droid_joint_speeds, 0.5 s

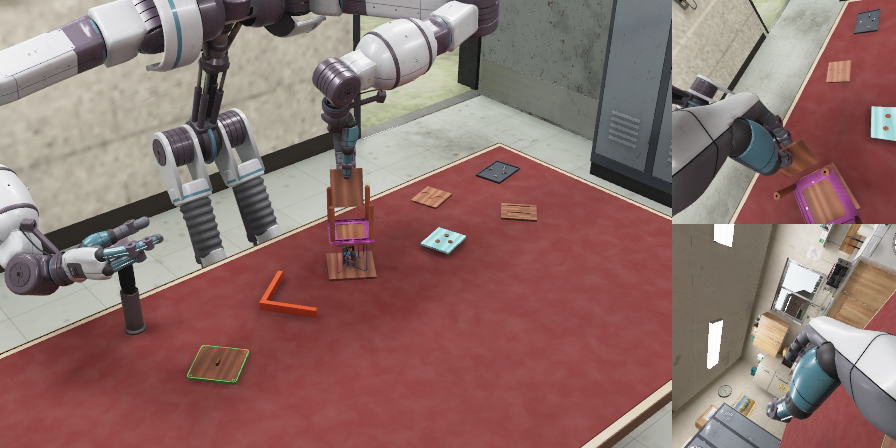R joints -17 83 6 92 -140 -62 -53, 571 -533 320, 19 95 25, 96 -24 16, 53, tips 21 8 153, 22 108 155, 8 54 93. L joints 113 32 -101 126 102 -92 -122, 458 46 211, 23 -15 -96, 79 -55 28, 0, tips 22 -48 153, 34 -69 155, 9 -69 154. Torso joints 486. Base. Camera 1909 -1137 1180, -67 53 -51, 63 78 -2

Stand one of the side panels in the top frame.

[0.00, 0.00, 0.00, 0.00, 0.00, 0.00, 0.00, 0.55, 0.000, 0.000, 0.000, 0.000, 0.000, 0.000, 0.000, 0.000, 0.000, 0.00, 0.02, 0.01, 0.03, -0.07, 0.03, 0.00, 1.00, 0.000, 0.000, 0.000, 0.000, 0.000, 0.000, 0.000, 0.000, 0.000, 0.000, 0.000, 0.000, 0.000]
